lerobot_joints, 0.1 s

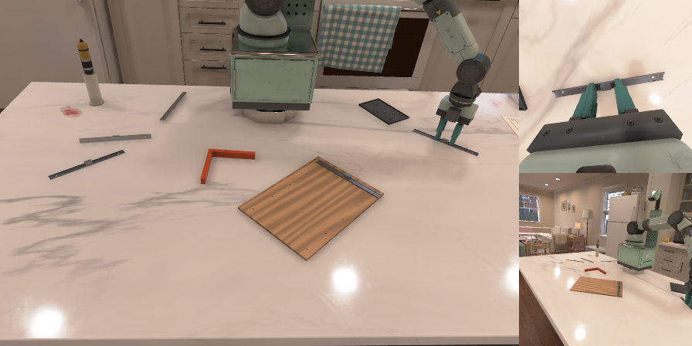R joints -86 74 -25 69 36 45 93, 181 538 18, 0 0 -100, 66 75 0, 34. Camera 1155 -93 649, -78 5 -62, 3 100 4
{"j1.pos": -85.9, "j2.pos": 73.8, "j3.pos": -25.4, "j4.pos": 69.1, "j5.pos": 35.7, "j6.pos": 44.6, "j7.pos": 92.5, "grip.pos": 36}

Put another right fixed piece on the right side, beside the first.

{"j1.pos": -85.9, "j2.pos": 73.8, "j3.pos": -25.4, "j4.pos": 69.1, "j5.pos": 35.7, "j6.pos": 44.6, "j7.pos": 92.5, "grip.pos": 28}
